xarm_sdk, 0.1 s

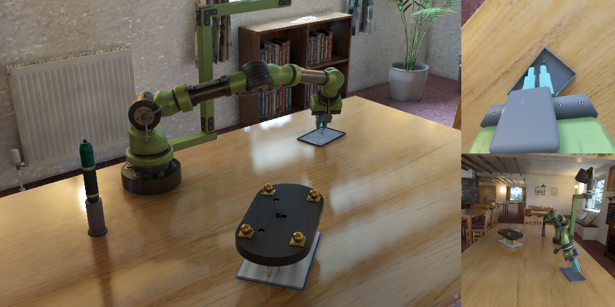R 43 623 40, -43 26 -87, 51 86 1, 11. Camera 1268 -612 718, -74 52 -42, 58 81 -2
arm.set_servo_cartesian([42.5, 623.3, 40.1, 179.6, -30.0, 149.4])
arm.set_gripper_position(100)

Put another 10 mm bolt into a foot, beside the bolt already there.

arm.set_servo_cartesian([42.9, 623.6, 38.6, 179.6, -30.0, 148.9])
